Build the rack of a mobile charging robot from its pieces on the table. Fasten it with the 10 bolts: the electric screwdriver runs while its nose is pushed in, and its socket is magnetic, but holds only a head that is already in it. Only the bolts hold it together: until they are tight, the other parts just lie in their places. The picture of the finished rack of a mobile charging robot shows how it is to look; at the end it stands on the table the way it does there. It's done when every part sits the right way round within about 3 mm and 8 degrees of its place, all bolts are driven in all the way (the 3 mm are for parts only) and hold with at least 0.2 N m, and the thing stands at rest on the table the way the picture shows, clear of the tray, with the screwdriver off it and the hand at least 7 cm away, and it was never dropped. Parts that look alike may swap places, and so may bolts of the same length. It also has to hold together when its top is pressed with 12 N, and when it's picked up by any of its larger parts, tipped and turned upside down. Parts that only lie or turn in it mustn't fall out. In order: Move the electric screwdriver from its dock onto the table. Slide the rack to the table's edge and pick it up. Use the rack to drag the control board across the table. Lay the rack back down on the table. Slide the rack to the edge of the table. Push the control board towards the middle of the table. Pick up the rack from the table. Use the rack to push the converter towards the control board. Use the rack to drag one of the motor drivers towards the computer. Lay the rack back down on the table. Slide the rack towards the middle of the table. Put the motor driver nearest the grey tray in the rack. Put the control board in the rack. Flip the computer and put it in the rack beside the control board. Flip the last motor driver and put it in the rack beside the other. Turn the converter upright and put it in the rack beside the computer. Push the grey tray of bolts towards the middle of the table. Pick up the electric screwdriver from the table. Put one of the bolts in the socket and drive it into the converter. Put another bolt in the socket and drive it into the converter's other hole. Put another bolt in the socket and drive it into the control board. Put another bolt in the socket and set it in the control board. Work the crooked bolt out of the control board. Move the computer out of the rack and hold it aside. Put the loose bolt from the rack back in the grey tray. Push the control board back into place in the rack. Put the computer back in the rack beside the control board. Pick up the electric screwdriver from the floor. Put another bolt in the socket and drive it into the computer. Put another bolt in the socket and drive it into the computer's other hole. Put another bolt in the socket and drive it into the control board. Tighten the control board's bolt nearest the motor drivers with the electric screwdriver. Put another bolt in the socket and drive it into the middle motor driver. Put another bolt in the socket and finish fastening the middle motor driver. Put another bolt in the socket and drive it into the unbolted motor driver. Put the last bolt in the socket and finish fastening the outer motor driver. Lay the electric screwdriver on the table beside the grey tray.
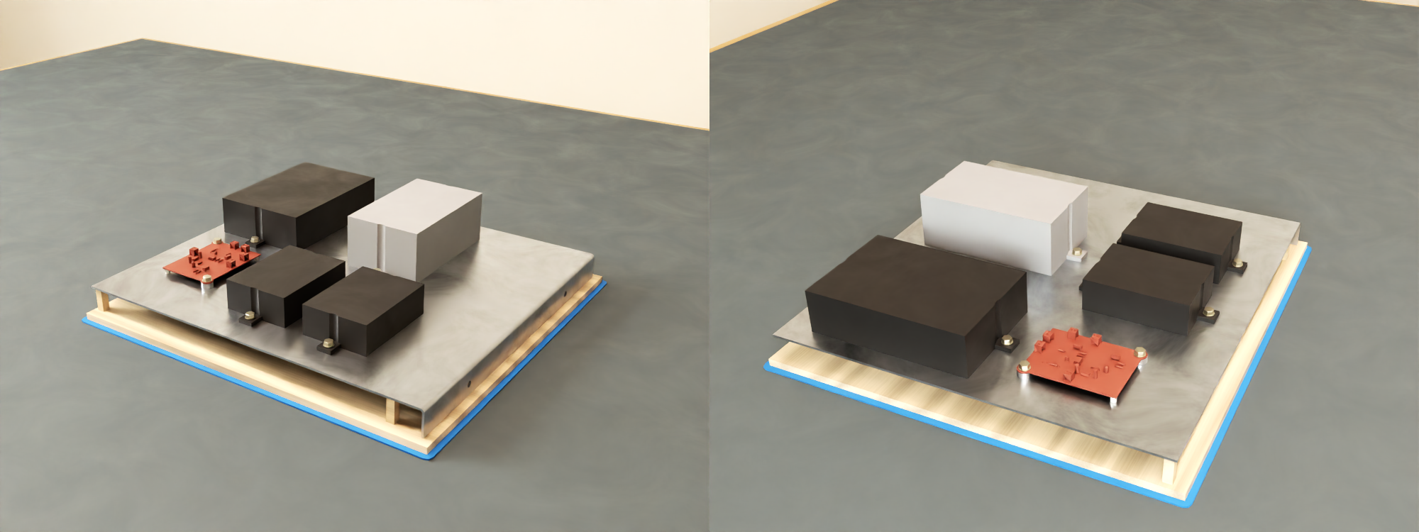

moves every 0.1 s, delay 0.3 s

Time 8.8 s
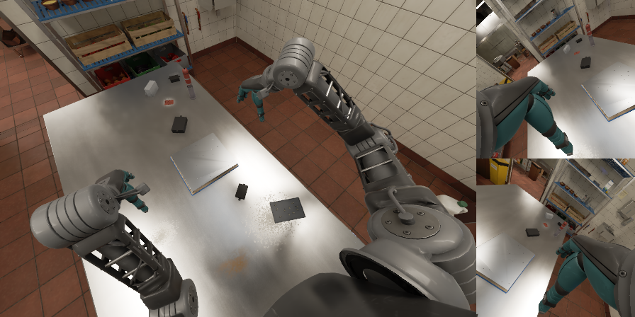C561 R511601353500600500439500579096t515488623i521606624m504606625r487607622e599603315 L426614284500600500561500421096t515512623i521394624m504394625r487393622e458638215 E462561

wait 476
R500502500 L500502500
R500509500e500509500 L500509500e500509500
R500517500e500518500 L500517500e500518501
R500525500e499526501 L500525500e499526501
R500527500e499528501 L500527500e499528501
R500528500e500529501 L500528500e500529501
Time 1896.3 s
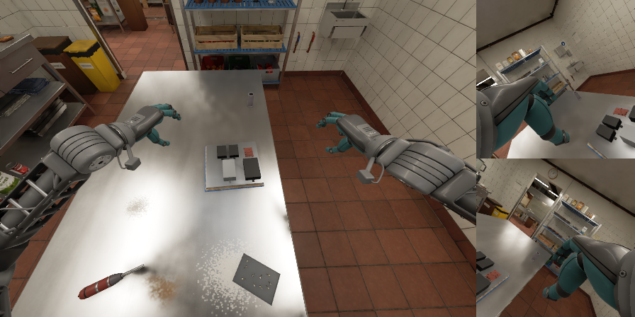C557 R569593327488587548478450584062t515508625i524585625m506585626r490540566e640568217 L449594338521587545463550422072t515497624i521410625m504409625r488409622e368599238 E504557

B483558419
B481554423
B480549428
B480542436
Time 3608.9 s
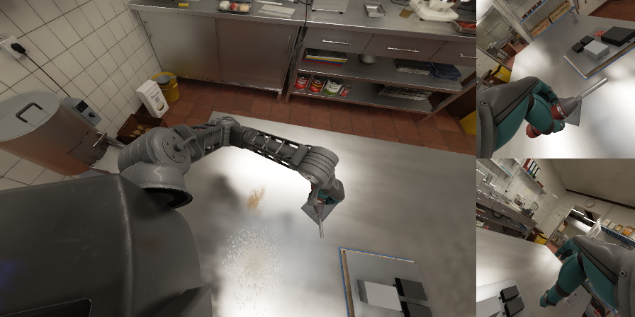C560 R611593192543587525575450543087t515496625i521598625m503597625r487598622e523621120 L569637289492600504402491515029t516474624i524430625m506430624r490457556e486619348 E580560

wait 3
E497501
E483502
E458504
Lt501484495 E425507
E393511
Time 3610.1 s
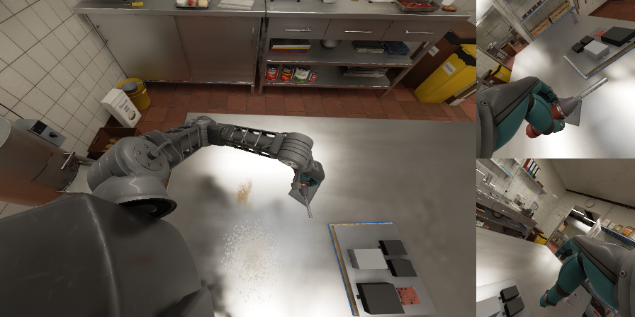C561 R617594212538587532566450556087t515496625i521598625m503597625r487598622e543621126 L558638300491600502400491498029t516474624i524430625m506430624r490457556e466619344 E566561

Lt500484496 E351515
E372513
E401510
E436506
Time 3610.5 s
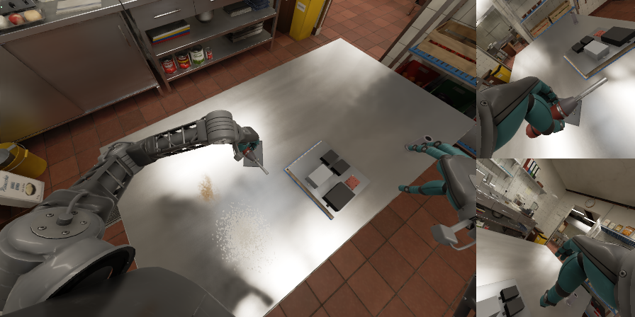C564 R603587286512587548521450584087t515496625i521598625m503597625r487598622e593615172 L504631323492600496421491440029t516474624i524430625m506430624r490457556e403613304 E529565

hold
hold
hold
hold
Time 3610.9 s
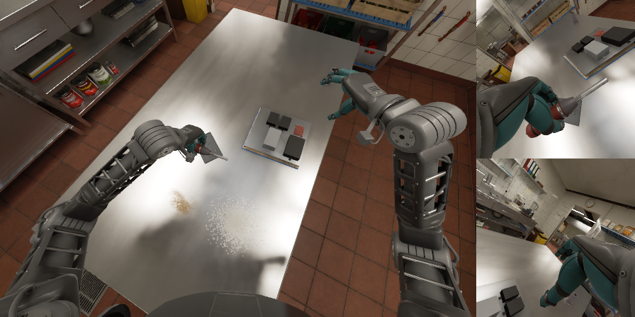C567 R568595333486587548475450583087t515496625i521598625m503597625r487598622e618622230 L464639314495600493462491408029t515474624i524430625m506430624r490457556e387620247 E502568

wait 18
Li499508498
hold
Lt501484495
Li499507498
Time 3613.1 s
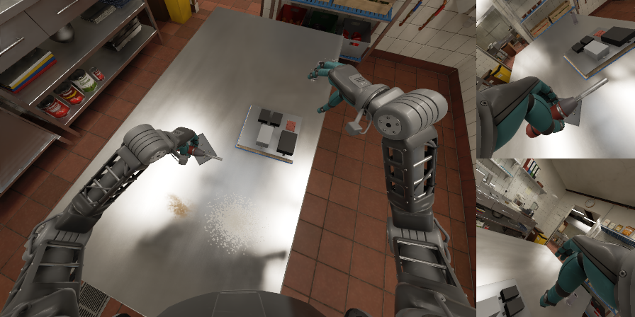C568 R561594338482587546469450581087t515496625i521598625m503597625r487598622e618622239 L458638311495600492470491405029t515474624i524430625m506430624r490457556e386620238 E499568

Lm500508497
hold
hold
hold
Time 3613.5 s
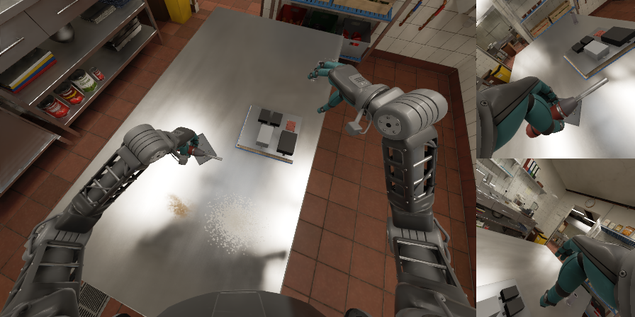C568 R561594338482587546469450581087t515496625i521598625m503597625r487598622e618622239 L458638311495600492470491405029t515474624i523431625m506430624r490457556e386620238 E499568

hold
Lt502484496
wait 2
Lt501484496
hold
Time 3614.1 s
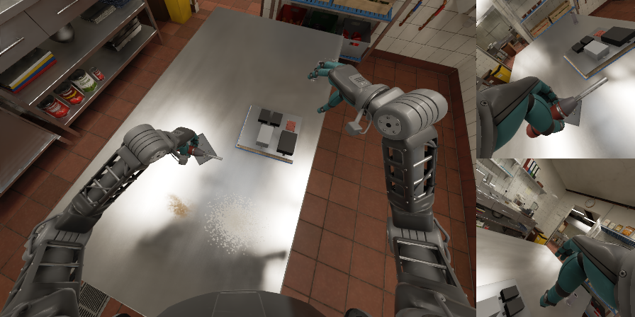C568 R561594338482587546469450581087t515496625i521598625m503597625r487598622e618622239 L458639311495600492470491405029t516474624i523430625m507430624r490457556e386620238 E499568

hold
hold
hold
hold
Lt500484496
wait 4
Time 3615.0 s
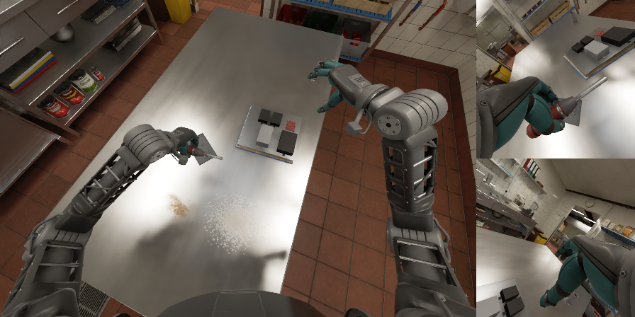C568 R561594338482587546469450581087t515496625i521598625m503597625r487598622e618622239 L458639311495600492470491405029t516474624i523430625m507430624r490457556e386620238 E499568

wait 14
Ri500501500m501501500r500499500
Rt500497500i501503500m501503500r500483499
Rt500494499i502506499m502506500r501456485
Rt500493498i502506499m502507500r502447461
Rm502506500r503463448
hold
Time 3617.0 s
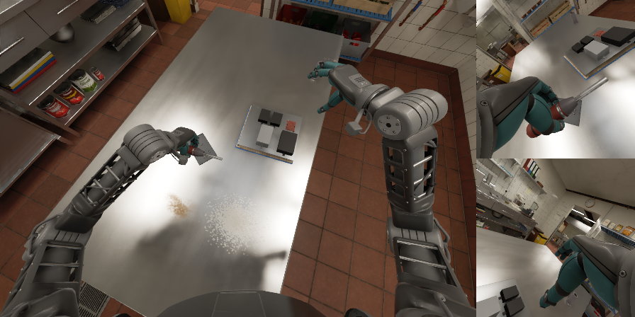C568 R561594338482587546469450581091t515494625i522601625m504599625r487587621e618622239 L458638311495600492470491405029t515474624i523431625m507430624r490457556e386620238 E499568

Rt500499500
Rr500500495
hold
hold
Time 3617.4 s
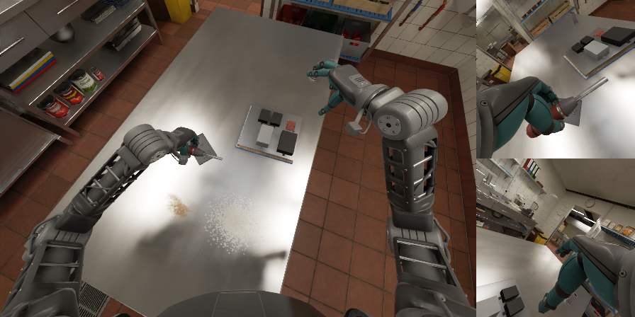C568 R561594338482587546469450581096t515488623i523606624m507606625r490540569e618622239 L458639311495600492470491405029t515474624i523431625m507430624r490457556e386620238 E499568

Lt501484496
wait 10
L501499500501501500500
L504498498503502502500
L507498495506504504500
L510497493508506505500
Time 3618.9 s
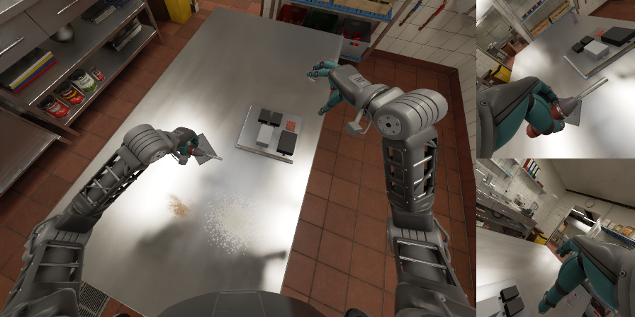C568 R561594338482587546469450581096t515488623i523606624m507606625r490540566e618622239 L458638311495600492469491405029t515474624i523431625m507430624r490457556e386620238 E499568

L511497492509507506500m499508498
L512497492510508507500
L512498492511508507500
L512498491510508506500
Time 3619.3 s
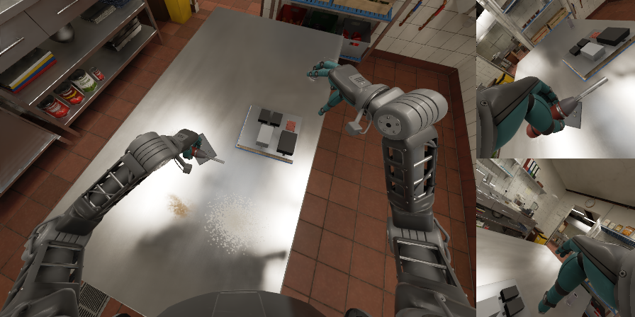C568 R561594338482587546469450581096t515488623i523606624m507606625r490540566e618622239 L461638309490599502464498407029t515474624i523431625m507430624r490457556e386620238 E499568

L511498491510507506500
L511498492510507506500
L511498492510508506500
L511499492510508506500
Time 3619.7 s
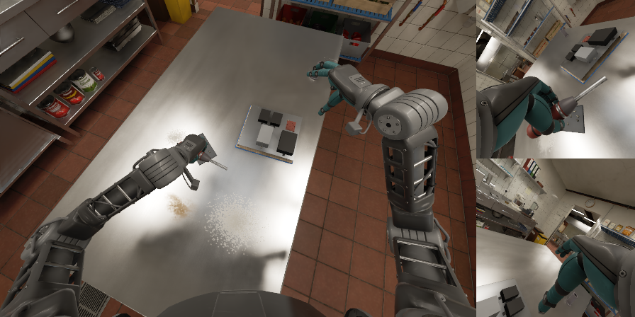C568 R561594338482587546469450581096t515488623i523606624m507606625r490540566e618622239 L465637307481597518453507412029t516474624i523431625m506430625r490457556e386621237 E499568

L510499492510507507500m500508497
L510499492510507507500
L511499492510508506500
L510499492510508506500t500483495
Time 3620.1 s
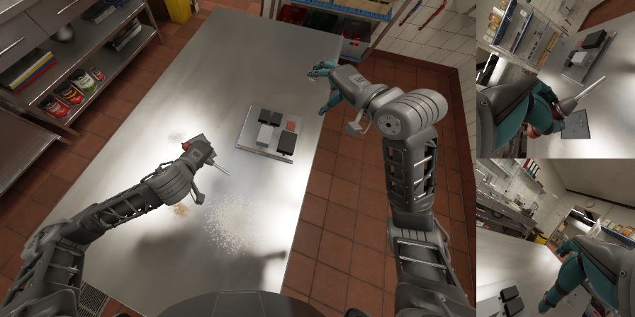C568 R561594338482587546469450581096t515488623i523606624m507606625r490540566e618622239 L470637304475591534443515419029t516474624i523431625m506431625r490457556e386622236 E499568

L510499492510508506500
L509500493510508507500
R498500499500499500500 L509500493511508507500
R493500494499496498500 L508500493511507506500
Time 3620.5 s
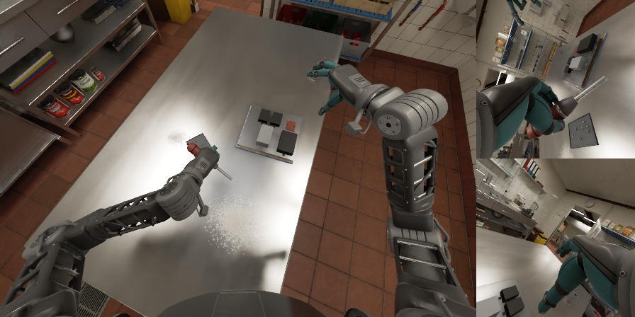C568 R561594338482587546469450581096t515488623i523606624m507606625r490540566e618622239 L474636301472582549433520428029t516474624i523431625m506431625r490457556e386623235 E499568

R486500488498492497500 L508501493510507506500
R479500481496488495500 L508501494510508506500
R473501476495485493500 L508501494510508507500
R469501473494483492500 L508501494510508507500
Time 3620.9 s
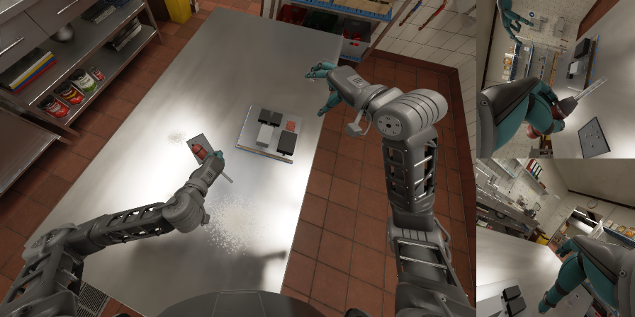C568 R559595336482587545465452580096t515488623i523606624m507606625r490540566e618622239 L477636299471571564424524439029t516474624i523431625m506431625r490457556e386623233 E499568

R467501472494482493500 L509502493510507506500
R467500472494482493500 L512502492510507506500
R468500472494482493500 L514502490510508506500
R469500472494482493500 L516502489510508506500e503504500
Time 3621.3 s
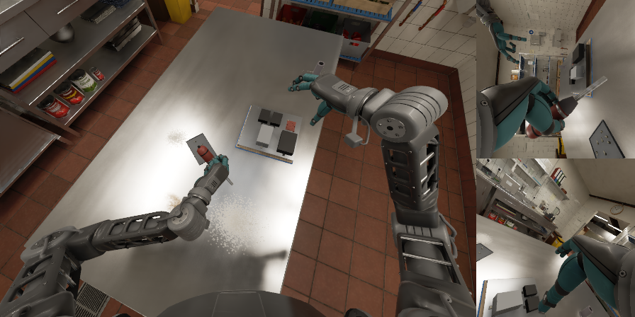C568 R547595326482592535444461574096t515488623i523606624m507606625r490540566e619618243 L481636297472558577416524452029t516474624i523431625m506431625r490457556e385624231 E499568

R469501472494482493500 L515503489510508506500
R468501472495482492500 L514504490511507507500t499484496
R468501472495483493500 L513506491510507507500
R468501472494483493500 L512507491510508506500
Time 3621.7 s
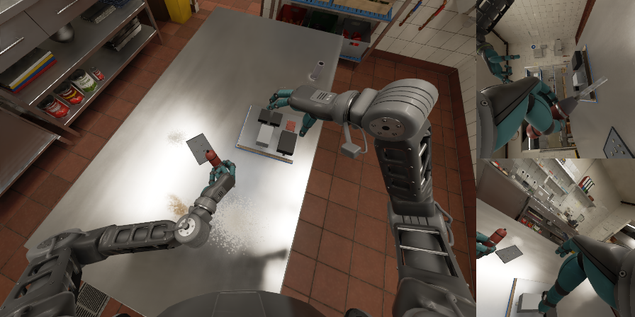C568 R534596314484596523424474559096t515488623i523606624m507606625r490540566e617615250 L487637293477544587409522464029t516474624i523431625m506431625r490457556e386625229 E499568

R468500472494482493500 L511507492510508506500t499483495i500506499
R467500472494482492500 L510508492510508507500
R468502472494482492500 L511507493510508507500
R470505474494483493500 L510507493510508506500i499507499
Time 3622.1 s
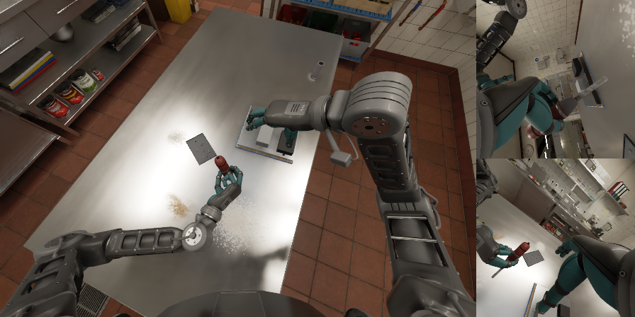C568 R521596302491599512409487540096t515488623i523606624m507606625r490540566e610612259 L492639290483528594404518477029t516475624i523431625m506431625r490457556e387627228 E499568

R473509477495484494500t500502500i500496501m500499500 L509507494510508506500
R478516481495486494500t500514504i500490503m500493501r500500499 L509508494510507506500
R482522485497489496500t501529504i500483503m500484500r500500497 L509508494510507507500
R488530489498494498500t501543502i499476502m499477500e493516492 L508508494510508506500e500497504
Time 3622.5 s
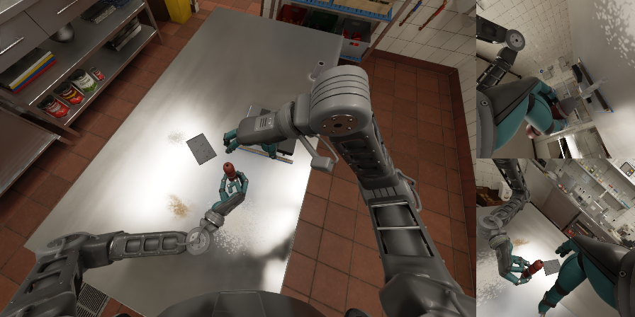C568 R509597290500600503401499516096t515488623i523605624m507606625r490540566e599609269 L497641287492513599401511490029t516474624i524430625m506430625r490457556e387627227 E499568

R492534492t501536499i499481500m499481499r500500497 L506509496508507505500
R496531496t502529493i499483498m500484498r500500497 L504512498505504503500
R499523499t499484498i501501498m501498500r500500503 L504512499
R501512501t499475499i502507498m500503500 L503508499
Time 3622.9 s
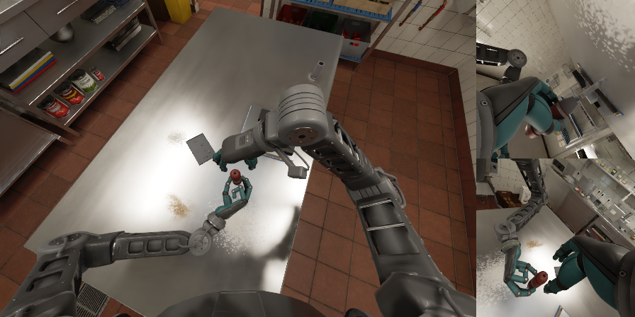C568 R503608284505600499400505503046t516523627i523583628m506587626r490540563e592612270 L501644284502498600400503502028t516474624i524430625m506430625r490457556e387627228 E499568

Rm500505501
hold
R499500500i500501500 Lt498484496
R500500500
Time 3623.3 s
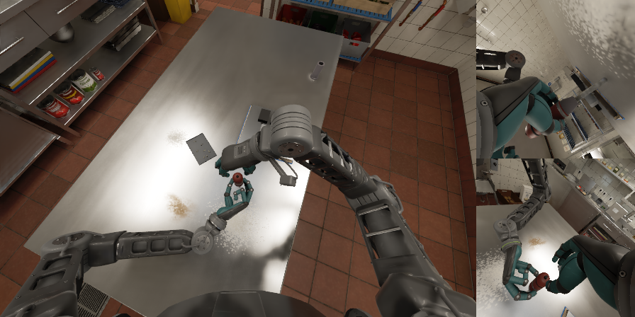C568 R502616283505600499400505503049t515517625i524580625m506581625r490540565e594617266 L502649284504495600400501504028t516474624i524430626m506430625r490457556e388628228 E499568

hold
hold
hold
L500501500
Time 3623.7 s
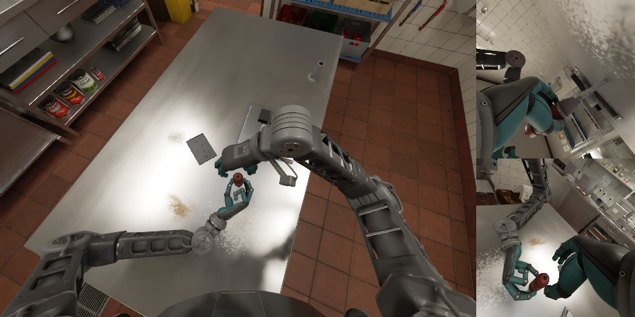C568 R502616283505600499400505503056t515512624i524582625m506582626r490540566e594617266 L502649284504495600400501504029t515474624i524430625m506430625r490457556e388628228 E499568

L500502500
L500503500
L500503500
L500503500
L500503500
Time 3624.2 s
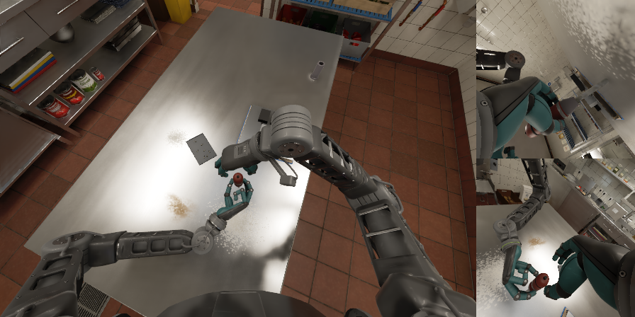C568 R502616283505600499400505503056t515512624i524582625m506582626r490540566e594617266 L502649284504495600400501504029t515474624i523430625m506430625r490457556e388628228 E499568

L500499500t500484495
hold
hold
Lt501484496
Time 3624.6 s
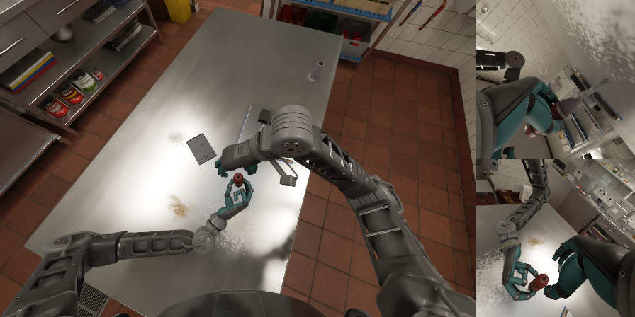C568 R502616283505600499400505503056t515512624i524582625m506582626r490540566e594617265 L502650284504495600400501504029t514474624i523430625m506430625r490457556e389628228 E499568

hold
hold
hold
hold
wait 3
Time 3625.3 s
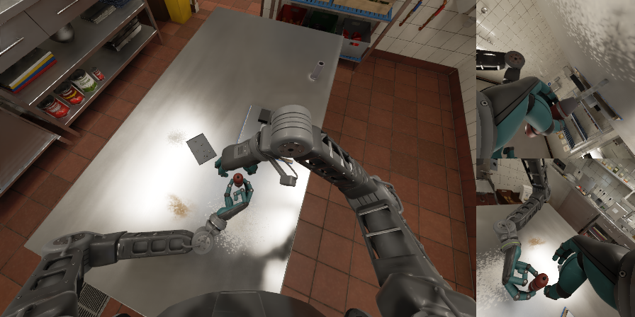C568 R502616283505600499400505503056t515512624i524582625m506582626r490540566e594617266 L502650284504495600400501504029t515474624i523430625m506430625r490457556e389628228 E499568

hold
hold
Li499508498
hold
hold
hold
hold
hold
hold
hold
hold
Lt501484496
hold
hold
hold
hold
hold
hold
hold
hold
hold
hold
hold
hold
Lm500508498
hold
hold
hold
hold
hold
hold
hold
hold
hold
hold
hold
Lt501484496
hold
hold
hold
hold
hold
hold
hold
hold
hold
hold
hold
hold
hold
hold
hold
hold
hold
hold
Lt502484496
hold
hold
Lt501484496
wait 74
R500501500t500501500
R500509499501500499500i500498500m500498499
R499518499t500502500i500497500m500497499
R499525499502500498500t500505500i500498500
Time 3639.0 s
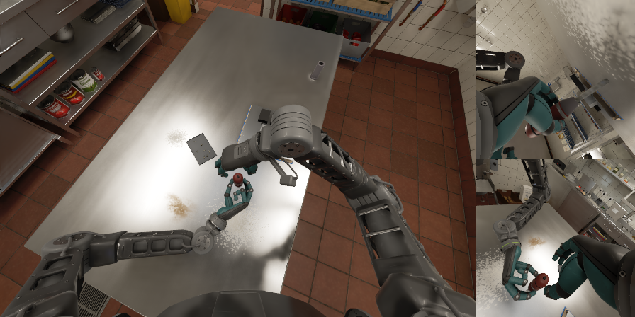C568 R502616283505600499400505503056t515512624i524582625m506582626r490540566e594617266 L502650284504495600400501504029t516474624i523431625m506431625r490457556e389628228 E499568

R500527499502500498500t500509500i500497500m500497500r500500497
R500525499t500510499i499496500m500496500
R501520500t500506500r500500497
R500517501t500496500i500499500m500500501r500500503
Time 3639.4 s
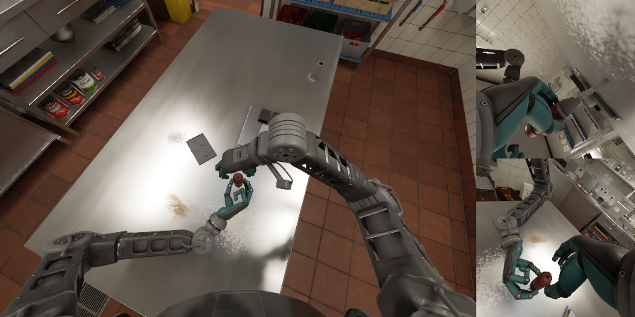C568 R502622283507600501400507504051t515514624i524580625m506580625r490540566e596619263 L502650284504495600400501504029t516474624i523431625m506431625r490457556e389628228 E499568

R500517501t500494501m500500501r500500503
R500517501
R501517500t500499500i500499500m500499500
R501516500
